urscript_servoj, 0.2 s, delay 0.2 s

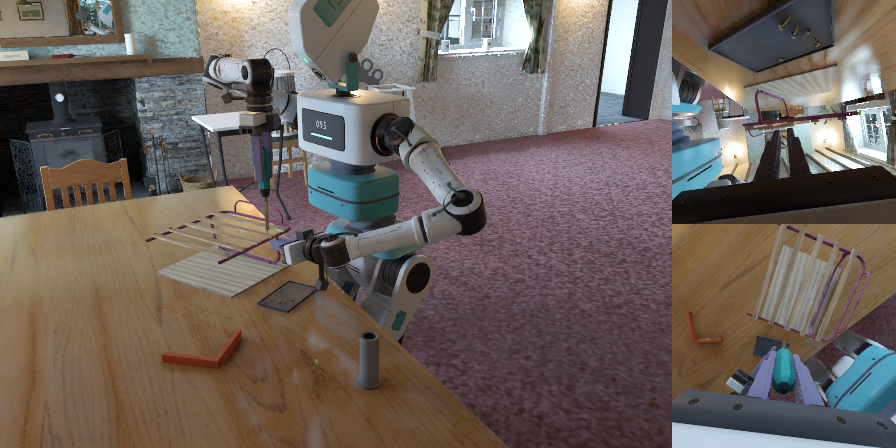R joints 120 5 -90 89 -60 93 -36, 366 48 1074, 0 0 -100, -87 -50 0, 28. L joints 36 68 -63 110 -30 47 -98, 362 96 897, 0 -97 -23, 100 1 -3, 12. Torso joints 329. Base. Camera 1086 1335 1477, -56 -76 -35, -80 60 -2
servoj([2.0886, 0.0896, -1.5745, 1.5495, -1.0552, 1.6229, -0.6215]) # right
rq_move(199) # right
servoj([0.6201, 1.1823, -1.1014, 1.9175, -0.5168, 0.8247, -1.7167]) # left
rq_move(230) # left
set_torso([0.329])
set_base([0.000, 0.000, 0.0000])

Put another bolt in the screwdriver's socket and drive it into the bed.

servoj([2.0575, 0.2058, -1.5939, 1.6254, -1.0896, 1.6229, -0.6673]) # right
rq_move(255) # right
servoj([0.9521, 1.1933, -1.2823, 2.0073, -1.0077, 0.8246, -1.0080]) # left
set_base([0.000, 0.000, 0.0002])
